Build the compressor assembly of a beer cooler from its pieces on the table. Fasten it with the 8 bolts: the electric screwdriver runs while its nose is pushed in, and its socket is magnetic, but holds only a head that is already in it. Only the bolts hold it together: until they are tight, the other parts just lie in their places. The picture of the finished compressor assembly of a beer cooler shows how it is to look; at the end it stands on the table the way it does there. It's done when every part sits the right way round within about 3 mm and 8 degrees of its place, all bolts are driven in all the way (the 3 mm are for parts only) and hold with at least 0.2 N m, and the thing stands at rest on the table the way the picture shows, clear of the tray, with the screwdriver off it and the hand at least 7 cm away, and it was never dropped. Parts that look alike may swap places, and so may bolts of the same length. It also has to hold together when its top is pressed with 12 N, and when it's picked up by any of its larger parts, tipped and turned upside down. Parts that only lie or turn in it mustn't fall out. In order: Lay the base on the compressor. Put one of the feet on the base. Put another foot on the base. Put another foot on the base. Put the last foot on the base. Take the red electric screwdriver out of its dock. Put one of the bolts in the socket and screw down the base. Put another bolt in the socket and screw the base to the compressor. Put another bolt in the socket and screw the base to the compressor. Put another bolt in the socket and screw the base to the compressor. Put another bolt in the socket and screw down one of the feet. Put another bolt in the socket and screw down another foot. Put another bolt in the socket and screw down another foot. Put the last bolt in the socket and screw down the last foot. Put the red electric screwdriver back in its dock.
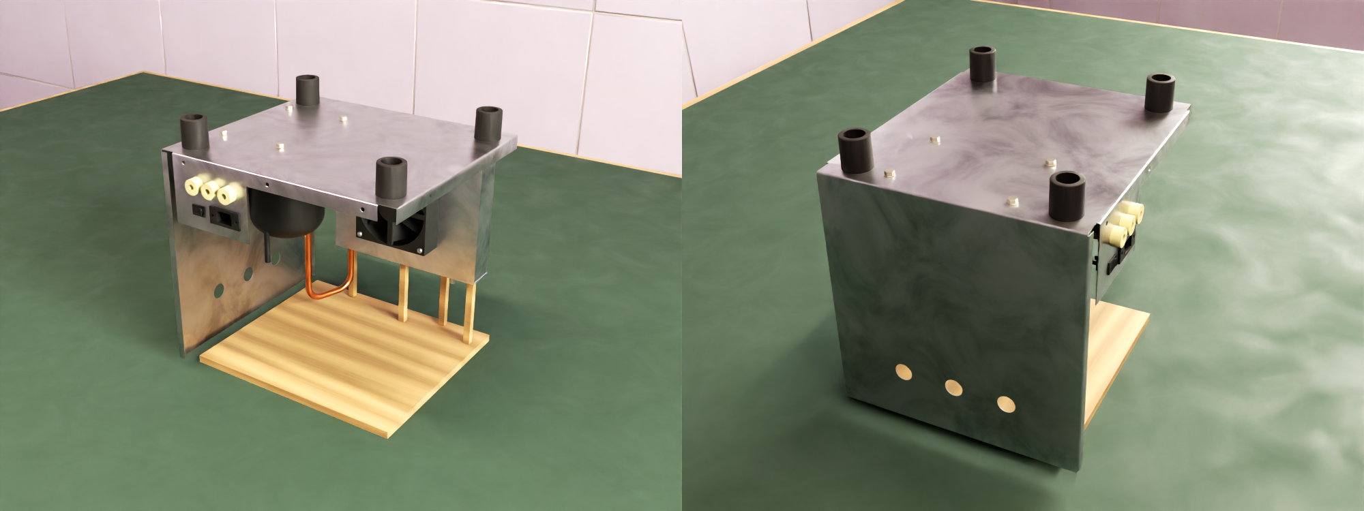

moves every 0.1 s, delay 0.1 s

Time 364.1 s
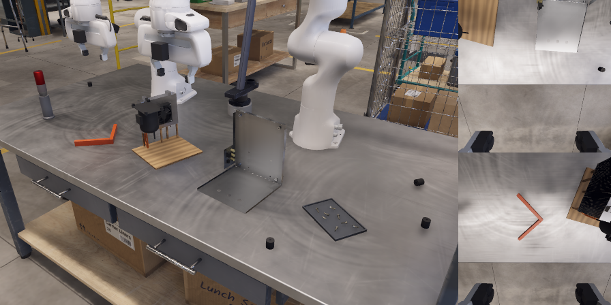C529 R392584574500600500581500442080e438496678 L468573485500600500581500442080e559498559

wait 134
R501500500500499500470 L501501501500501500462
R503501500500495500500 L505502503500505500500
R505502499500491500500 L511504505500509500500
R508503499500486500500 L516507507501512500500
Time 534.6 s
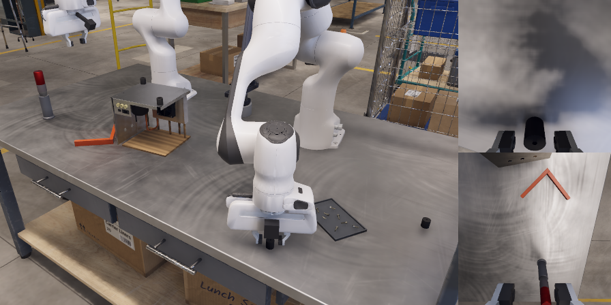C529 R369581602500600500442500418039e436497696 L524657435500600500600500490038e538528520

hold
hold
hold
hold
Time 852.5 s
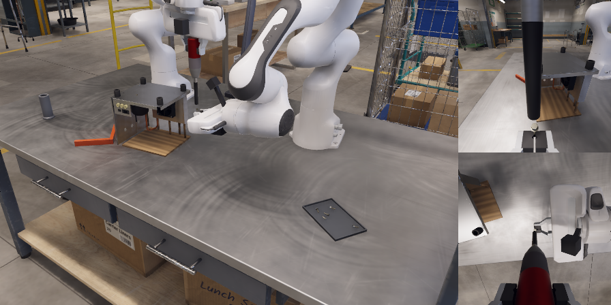C529 R477567521500600500572500431034e446508637 L477611521420515557558500581002e577507531

R499504500500516500500
R500504500500516500500 L500499500
R501504500500516500500
R501502500500515500500
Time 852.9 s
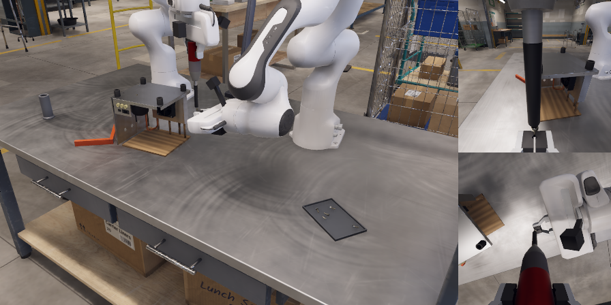C529 R477569521500600500553500415034e447509637 L477611521420515557558501581002e577506531

R501502500500513500500
R500501500500510500500
R500501500500500500500
R500500501500477500500
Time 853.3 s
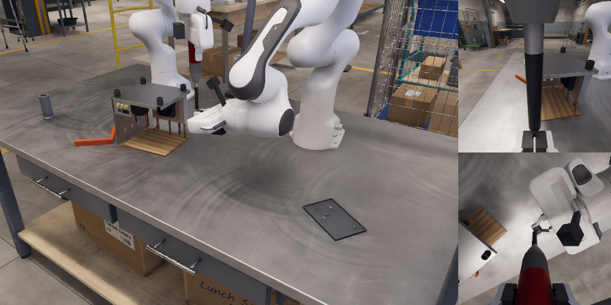C529 R478570521500600500538500407034e447509637 L477611521420516557558500581002e576506532

R500500501500456500500
R500500501500448500500
R499500500501448500500 L500500500
R499499500501449500500
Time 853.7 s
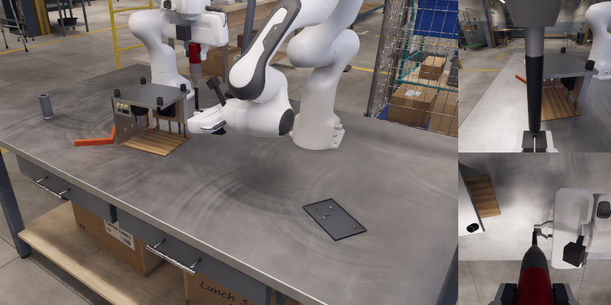C529 R478571521500600500586500449034e446508637 L477611521419515557558501581001e576506532

R499499500500463500500
R500499500500502500500
R500499500500537500500
R500499500500551500500
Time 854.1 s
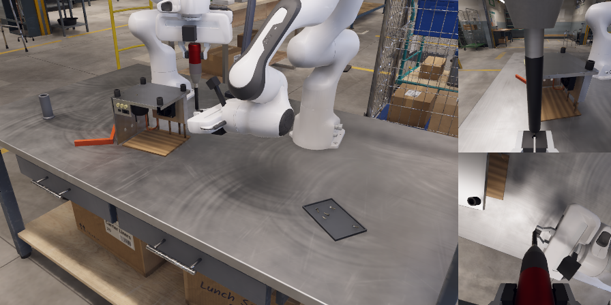C529 R477571521500600500596500471034e445508636 L477611521420516557558500581002e576506532

R501499500500551500500
R501500500500551500500e507501501
R500500499500545500500
R500499500500525500500
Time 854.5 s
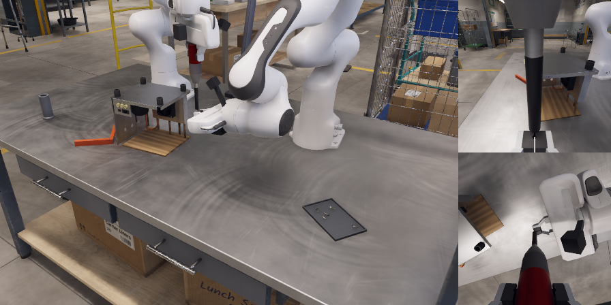C529 R478571521500600500548500412034e447508637 L477611521420516557558500581002e576506531

hold
R500499500
R500499500501500500500
hold
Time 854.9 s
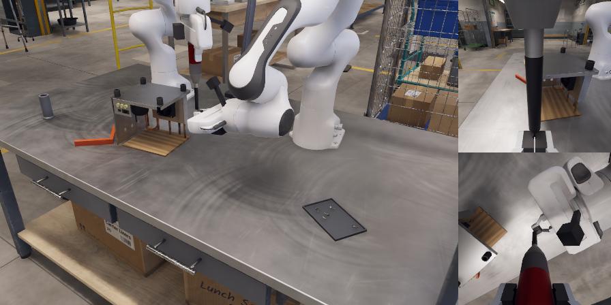C529 R478571521500600500536500407034e447509637 L477611521420515557558500581001e576506531

hold
R500499500500500500500
hold
hold
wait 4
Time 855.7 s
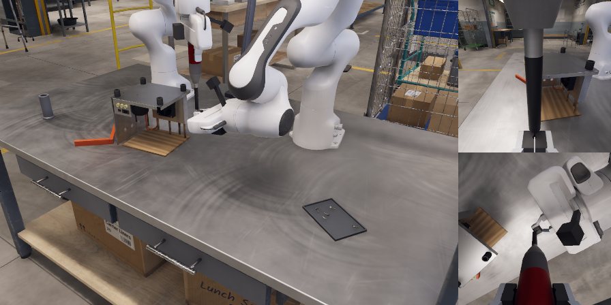C529 R477571521500600500535500406034e447509637 L477611521420515557558500581001e576506532

hold
hold
R500499500500501500500
hold
hold
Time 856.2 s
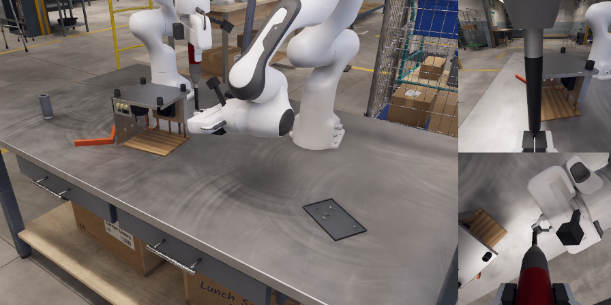C529 R477571521500600500534500406034e447509637 L477611521420516557558500581001e576506532

hold
L500500500500500500515
L500500500500500500511
hold
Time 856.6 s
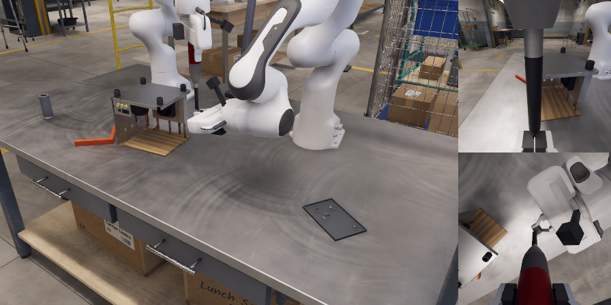C529 R477571521500600500534500406034e447509637 L477611521420515557558500581006e576506532

hold
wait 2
R500498500
R501495500
R501492500
